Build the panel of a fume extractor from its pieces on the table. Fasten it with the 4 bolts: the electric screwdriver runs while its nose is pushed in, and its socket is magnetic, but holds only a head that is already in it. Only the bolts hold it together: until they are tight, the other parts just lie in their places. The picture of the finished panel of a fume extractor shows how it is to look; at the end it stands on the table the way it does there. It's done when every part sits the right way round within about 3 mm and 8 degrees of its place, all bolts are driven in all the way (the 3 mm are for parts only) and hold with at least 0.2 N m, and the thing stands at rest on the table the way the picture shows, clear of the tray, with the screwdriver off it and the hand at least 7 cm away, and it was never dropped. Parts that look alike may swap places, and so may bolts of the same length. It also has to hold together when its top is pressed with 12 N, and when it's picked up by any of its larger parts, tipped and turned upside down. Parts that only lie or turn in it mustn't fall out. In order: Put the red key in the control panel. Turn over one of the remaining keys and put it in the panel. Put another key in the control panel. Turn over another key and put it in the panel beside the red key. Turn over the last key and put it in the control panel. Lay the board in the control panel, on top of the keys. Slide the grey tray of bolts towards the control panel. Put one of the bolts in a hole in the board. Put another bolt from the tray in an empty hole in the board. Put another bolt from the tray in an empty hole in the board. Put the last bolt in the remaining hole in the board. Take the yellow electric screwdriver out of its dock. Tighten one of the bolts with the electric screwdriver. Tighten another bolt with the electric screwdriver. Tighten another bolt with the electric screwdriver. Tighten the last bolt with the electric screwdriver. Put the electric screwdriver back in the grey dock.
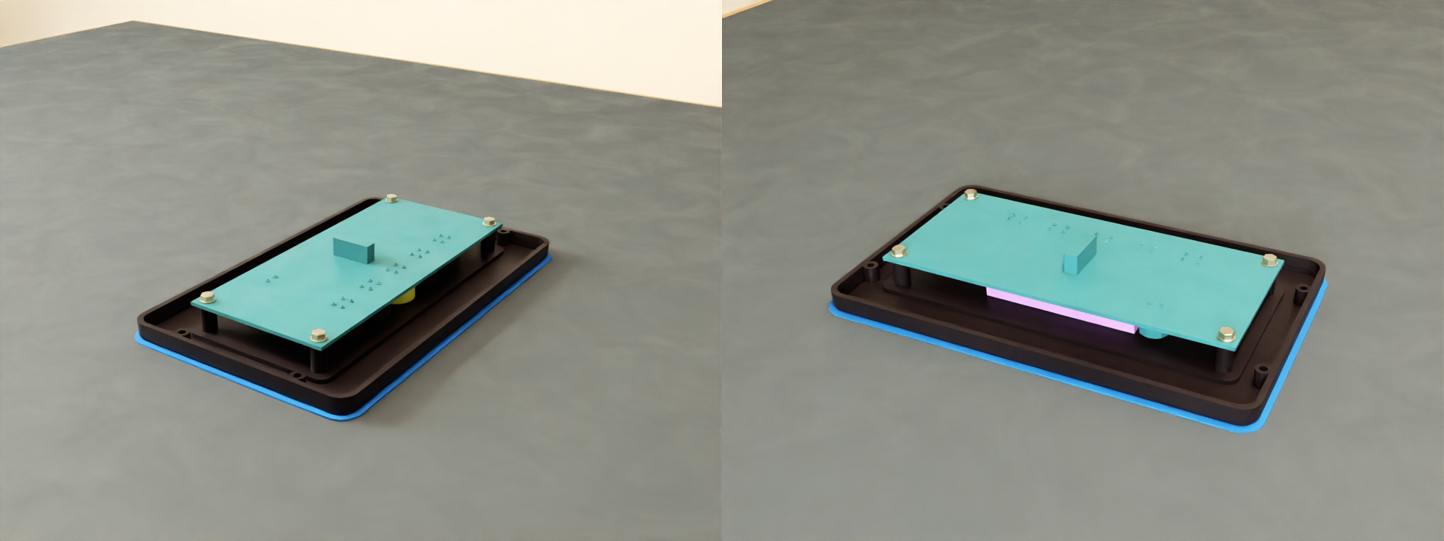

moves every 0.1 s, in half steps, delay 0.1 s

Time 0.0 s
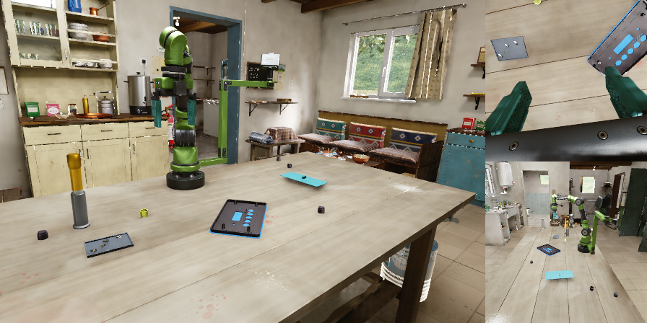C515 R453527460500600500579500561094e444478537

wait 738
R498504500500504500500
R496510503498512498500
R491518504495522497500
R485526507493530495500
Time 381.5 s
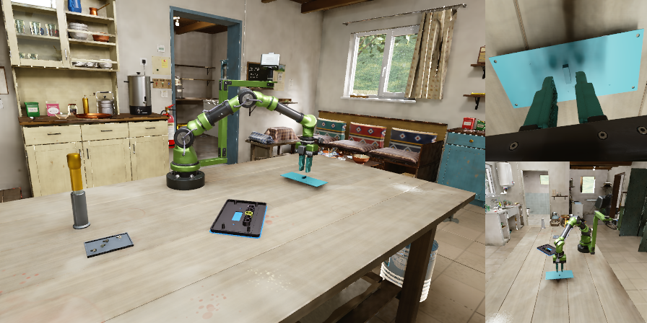C515 R578594578500600500568500427026e506509563

R502538498
R502522500
R500510500
hold
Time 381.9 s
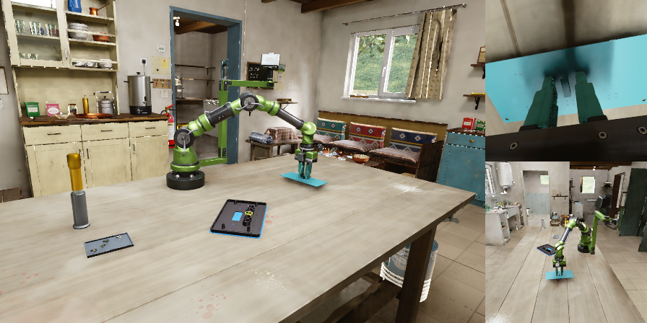C515 R578601577500600500568500427026e508513563

R500500500
R500500500500500500474
hold
hold
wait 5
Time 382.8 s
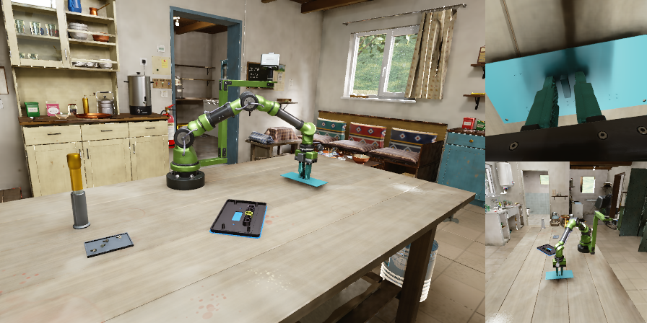C515 R578601577500600500568500427016e508513563

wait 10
R500498500
R502492500
R502482500
R500470500
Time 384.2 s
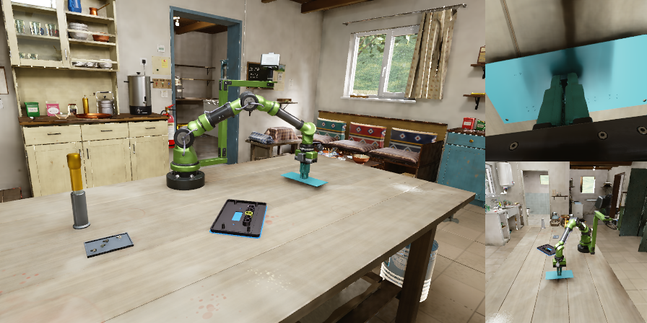C515 R578601577500600500568500427007e508513563

R500458498
R498452488500494500500
R493454475500488500500
R486464460500480500500
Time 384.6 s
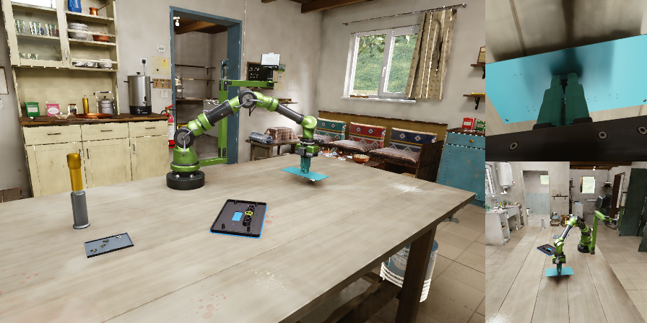C515 R578593576500600500569500428007e506509562

R478474443500470500500e477470458
R469486425500462500500
R460494412500456502500
R458498411500454502500
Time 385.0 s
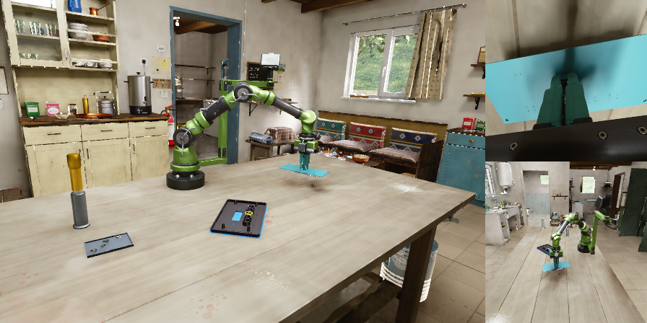C515 R573587564501600500583499444007e501502554

R456500413500454500500
R456500413500454500500
R454498413500454502500
R455498415500454502500
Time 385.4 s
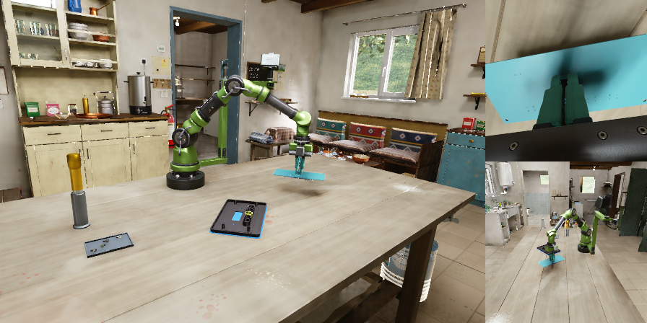C515 R564587545500600500597500476007e493497544

R453500416500452500500
R453498416500452500500
R449496418500454500500
R446494421498454500500
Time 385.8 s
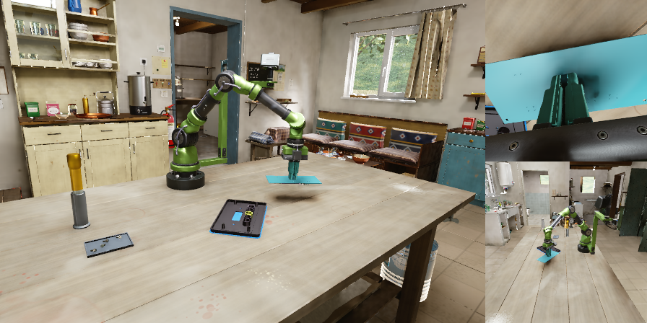C515 R554587527500600500599500511007e485493535

R442494424498452500500
R439496429500452502500
R438496433500454502500e455490470
R438496435500454500500
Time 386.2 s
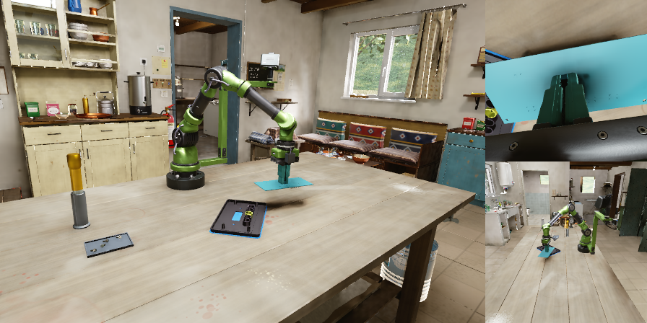C515 R541586510500600500590500544007e476490529

R438496435500452500500
R435498440500452500500
R431498442500454500500
R432496446500454500500
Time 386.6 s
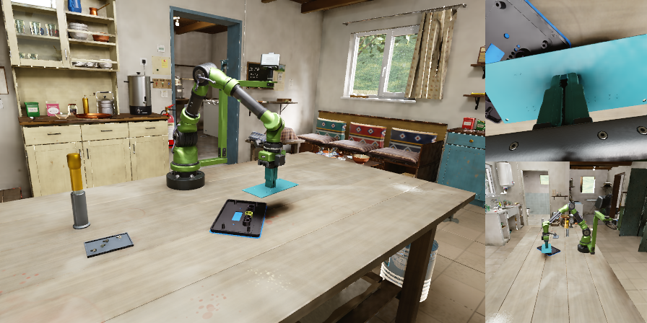C515 R528585496500600500569500572007e467488524

R433496448498454500500
R433498450498454502500
R438502455500456502500
R448508463500462500500
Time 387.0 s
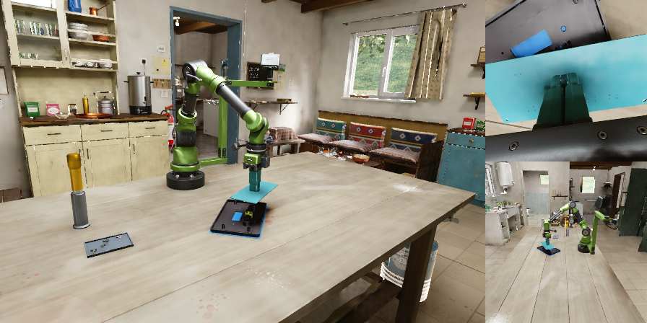C515 R513585485500600500541500591007e458486522

R458514474500470500500
R472516481500480500500
R483516487500490500500
R493512493
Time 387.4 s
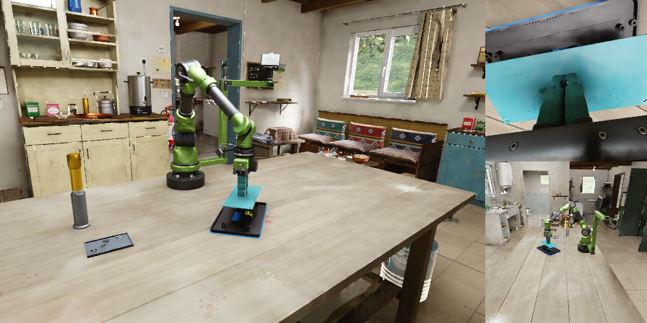C515 R504587479500600500519500598007e453487520

R498508498
R500504500
hold
hold
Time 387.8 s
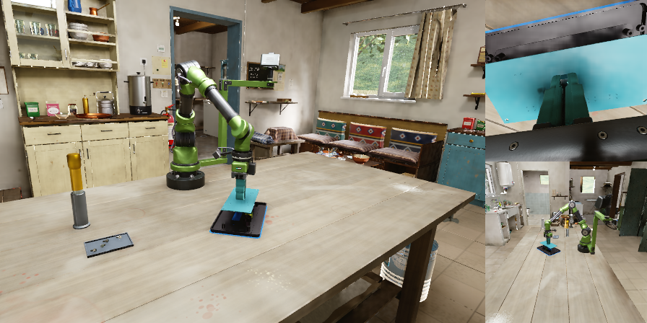C515 R503589478500600500518500598007e453487518

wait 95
R500502500
R502508498
R502518498
R500526500
R500532500
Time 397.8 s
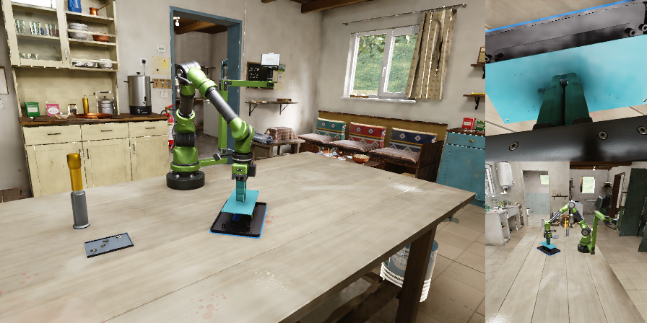C515 R503591478500600500518500598007e454488517

R502532500
R502528500
R500522498
R498514498
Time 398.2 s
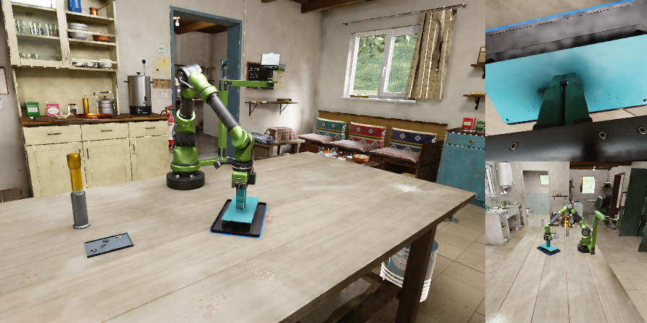C515 R503598478500600500518500598007e456491514

R498510498
R500506500
R500504500
R500502498
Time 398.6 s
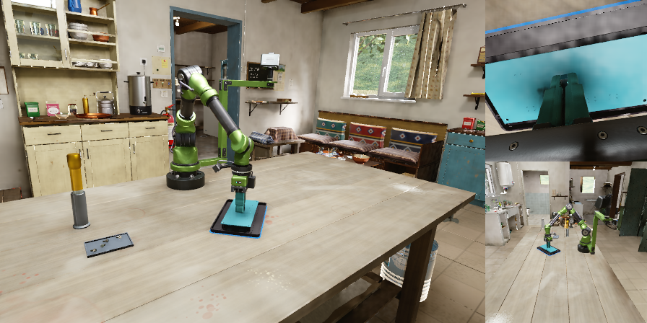C515 R503601477500600500518500598007e456492513

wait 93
R500502498498500500515
R500502498498500500513
hold
hold
hold
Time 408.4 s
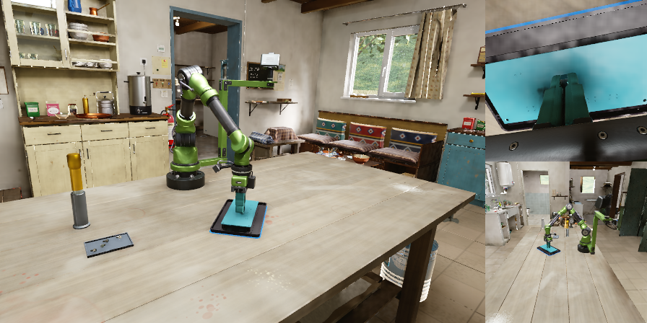C515 R503601477500600500517500598012e456492513

hold
hold
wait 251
R500498502
R499492504500500500504
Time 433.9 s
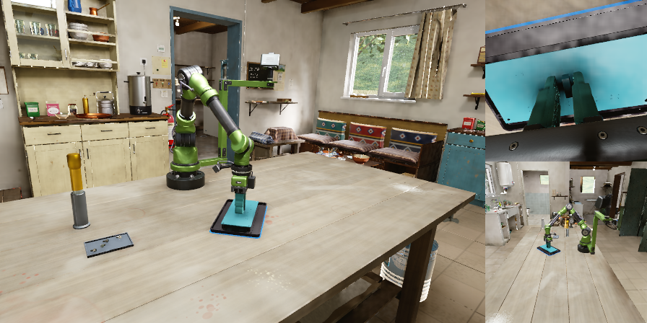C515 R503601477500600499518501598020e456492513

R496480503e487492505
R494468499500498500505
R485464487500494502500
R473464475502492502512
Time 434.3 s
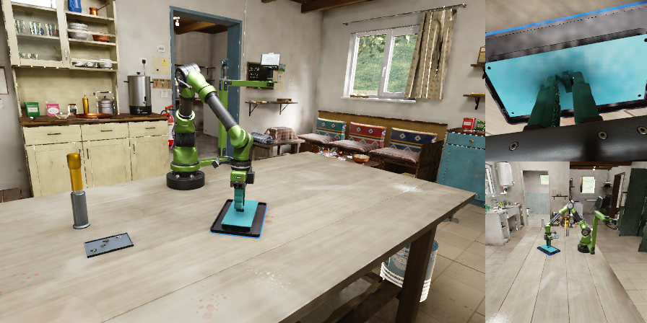C515 R502596477500600499516501599022e454490514

R455472460503488504500
R440482447501482506509
R429492439499478506500
R420498436499478506508
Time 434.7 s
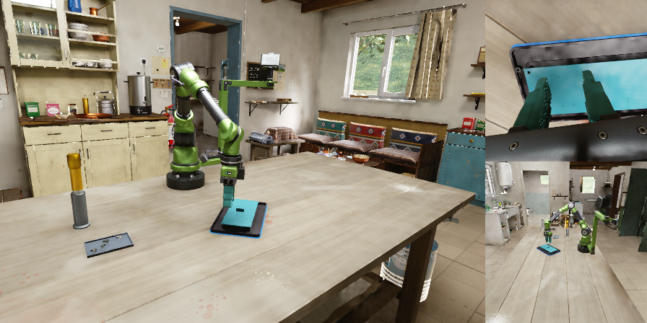C515 R491590468497600500505500600041e449489515

R414500436499478506500
R410500436499478506509
R408498439499476506500
R407496443500476508508
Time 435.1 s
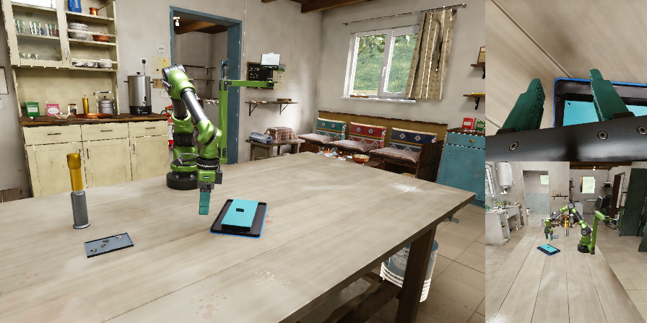C515 R473590454493600499489500599058e442492511

R407498443498476509500
R407502443497478507508
R403500444497478507500
R400498449497476507509
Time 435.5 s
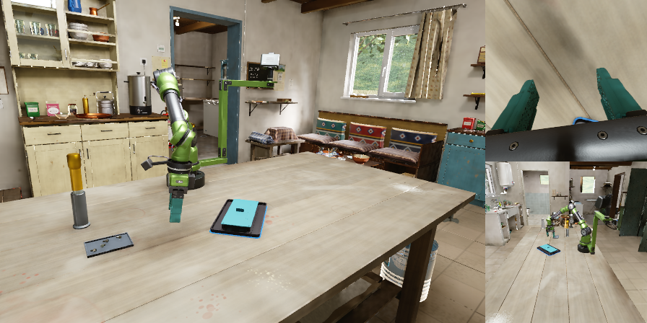C515 R452590442488599496472500596074e436495508

R397496455497476507500
R397496463497478505506e479506496
R400498469497478505500
R405504472497480505504e491508494
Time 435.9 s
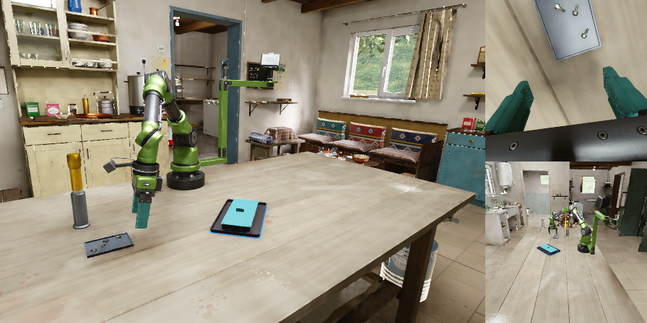C515 R430589433485599492456500590089e429497506

R416510478497484505500e498510490
R437508482497486505500
R461508489e497508495
R481508496498496502500
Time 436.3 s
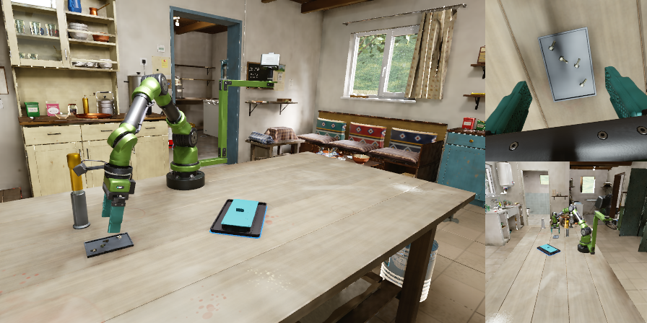C515 R414591428483598489445500584093e427499504

R493504497500498500500
hold
hold
hold
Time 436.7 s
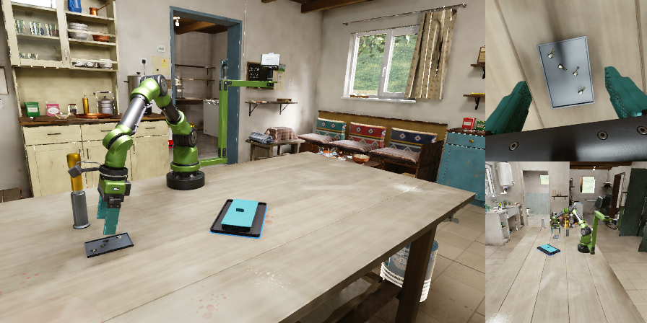C515 R413592428483598489445500583093e427500504

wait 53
R500506500
R500512500
R500524500
R500538500
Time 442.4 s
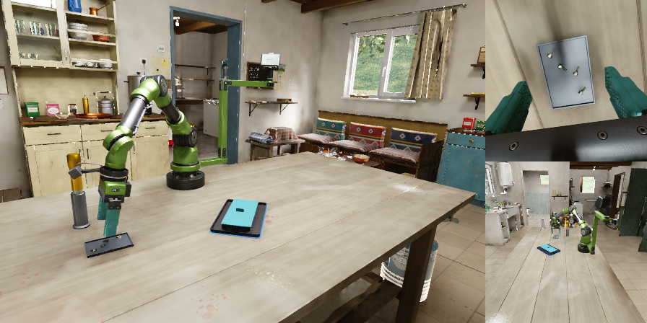C515 R413593428483598489445500583093e427501503

R502546502
R502544500
R500536498
R500526500
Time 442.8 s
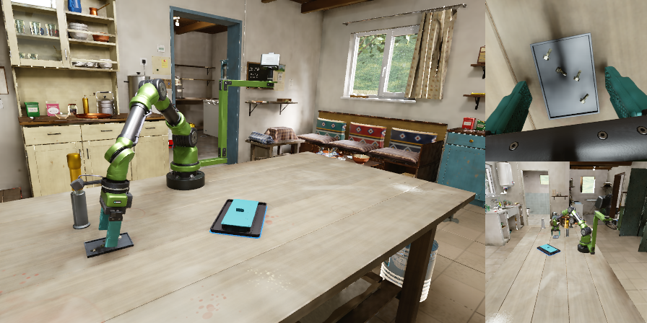C515 R413602428483598489445500583093e426504500

R500516500
R500510500
hold
hold
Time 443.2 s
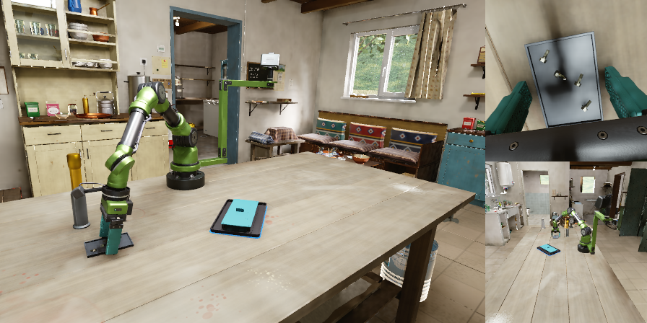C515 R413606428483598489445500583093e426506499

R500500500500500500460
R500500500500500500460
R500500500500500500460
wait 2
R500500500500500500460
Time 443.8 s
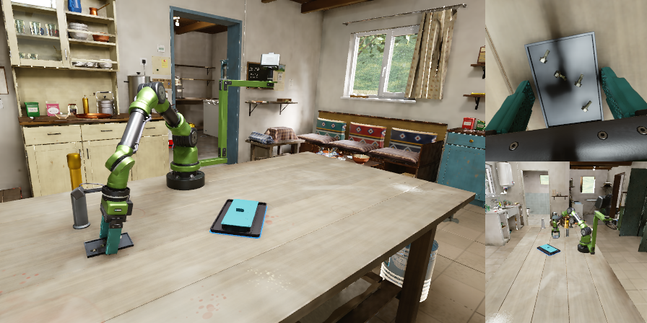C515 R413606428483598489445500583079e426506499

R500500500500500500490
R500500500500500500490
R500500500500500500490
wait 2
R500496500
R500494500
R500488500
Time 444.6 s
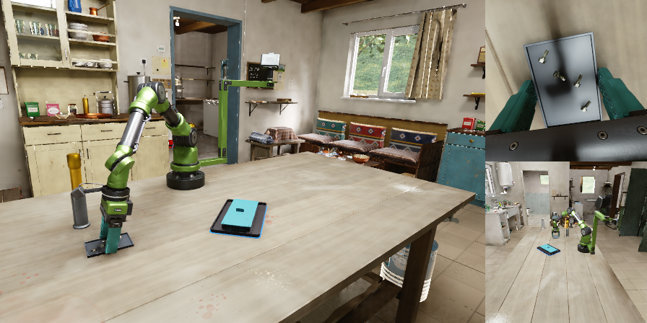C515 R413606428483598489445500583078e426506499

R500482500
R500478498
R500478498
R500484500
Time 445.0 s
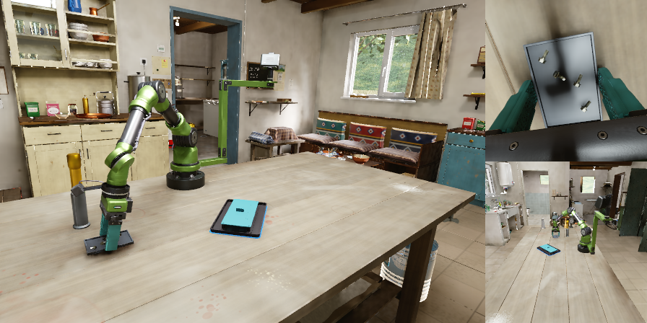C515 R413604428483598489445500583078e426505499

hold
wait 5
R502494502
R505494505498502500500
R511496512498506500500
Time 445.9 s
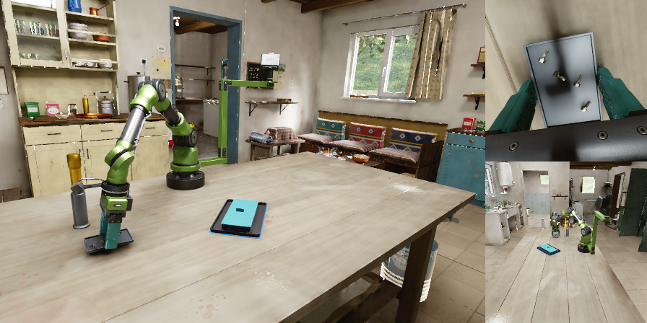C515 R413603428483598489445500583078e426505500

R519496523500508502500
R527494535502512502500
R537492544500518500500
R543494553500522500500
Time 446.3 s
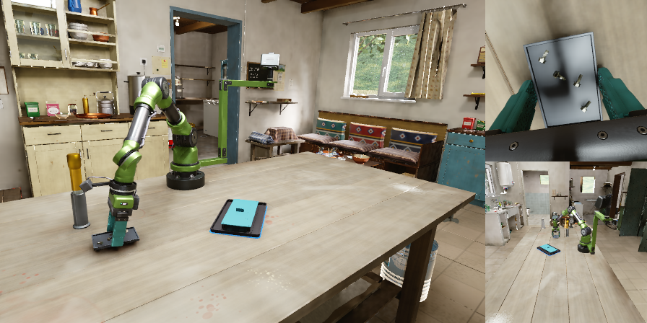C515 R417603433482598490450500587078e429501502

R551496559500524500500
R552496565500524500500
R554496567500524500500
R554496565502526500500
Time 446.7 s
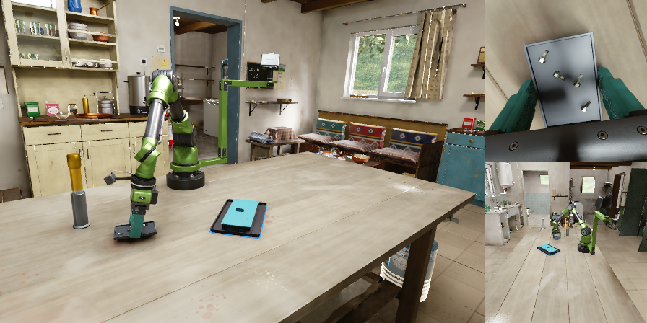C515 R427603445480598492466501594078e436495508

R556496564502526500500
R551496559500524500500
R545498550500520500500
R536500538500514500500
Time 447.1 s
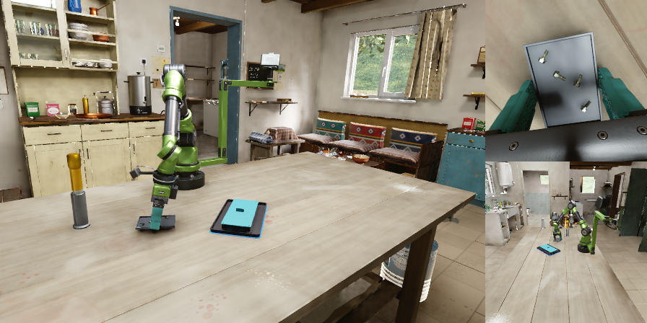C515 R438603459479598496484500599078e443490514

R525502526500510500500
R516504517502508500500
R508502509
R503502505500502500500
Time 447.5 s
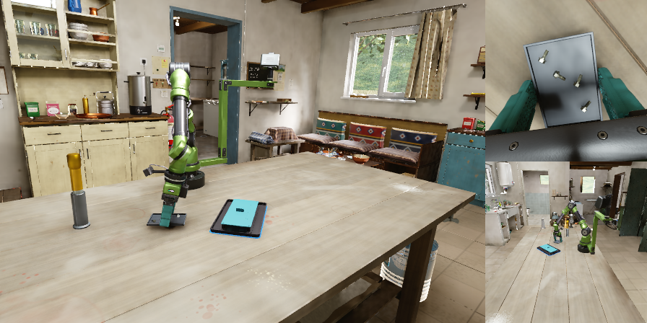C515 R444604465479598498493500600078e446489515

R500502502
R500502500
hold
R500496498
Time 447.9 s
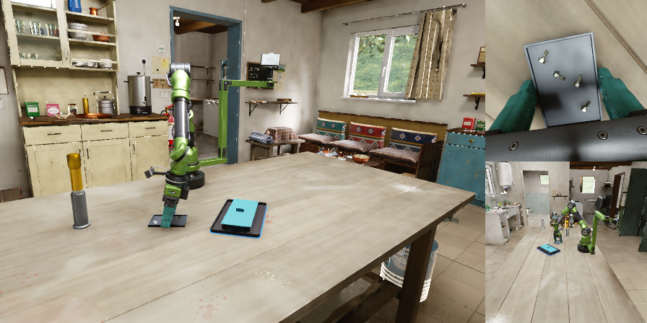C515 R444606466479598499494500600078e447489515

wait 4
R500496500
hold
hold
R500500500500500500516
hold
hold
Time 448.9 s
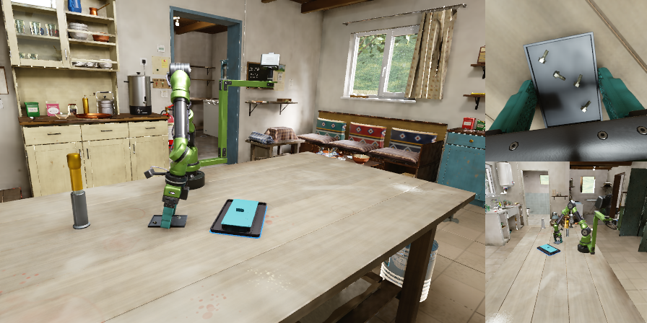C515 R444606465480598499494500600078e447489514

hold
hold
hold
hold
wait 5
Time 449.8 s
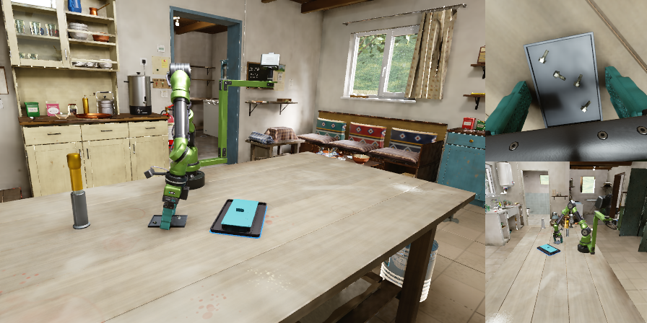C515 R444606465479598499494500600094e447489514

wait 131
R500498500
R500492498
R500484500498502502500
R502478502499506506491
R505476505500514512500
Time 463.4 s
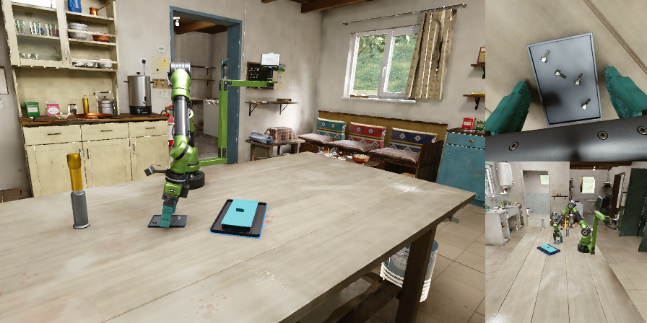C515 R444604465478598498495501600094e447488516

R505474505500522520479
R508478509502530528500
R510486510505536534485
R510492510507540535500
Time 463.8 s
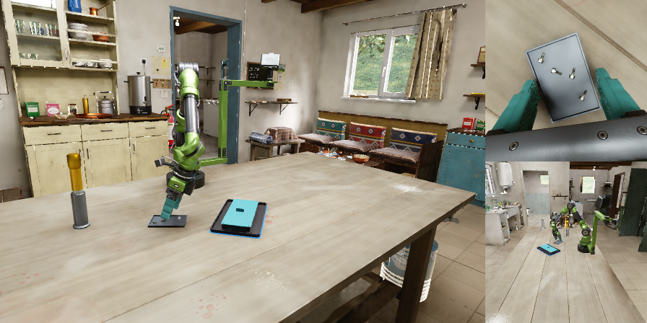C515 R446599467463593505513500599066e453488517

R512494510509542537488
R512494510514544538500
R512494510517544535488
R512494510519542533500
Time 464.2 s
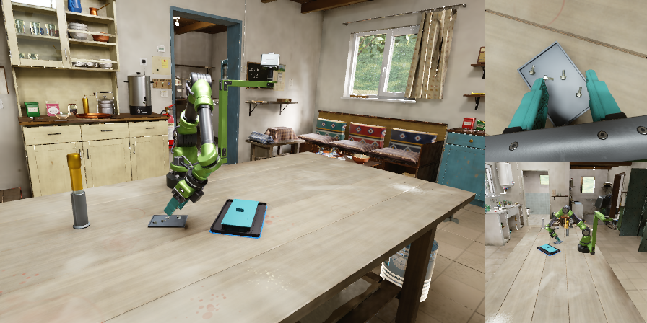C515 R448597469444578527544500590042e464497510

R512494510521542533493
R510494510522536526500
R510496508518530521500
R507498507513522514500
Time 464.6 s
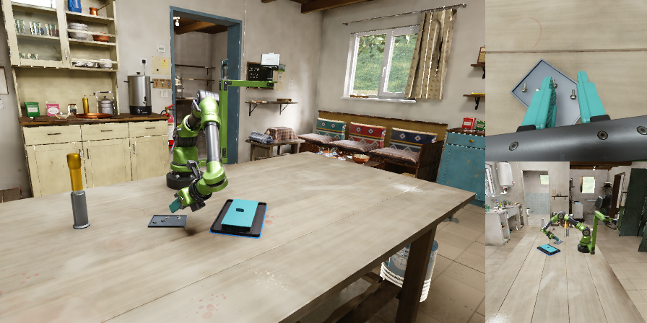C515 R451596471440560554567500574029e471512500

R503500505508514509500
hold
R500500500502502502503
hold
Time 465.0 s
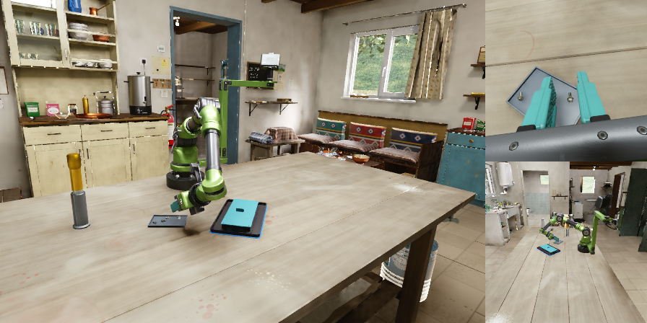C515 R451596472442554562573501568029e473518497

hold
hold
R500500500500500500503
R500500500500500500495
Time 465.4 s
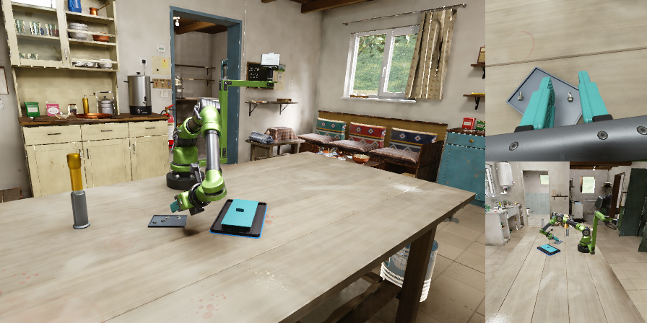C515 R451596472442553562574500568032e473518497

hold
hold
R500500500500500500505
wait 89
R500500500500500500497
R500502500
R498506500500500500490
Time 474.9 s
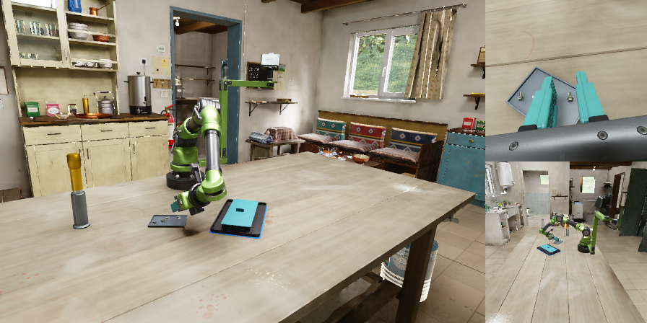C515 R451596472442553562574500568027e473518497

R498516502500498500494
R498524502
R500524502
R500522500
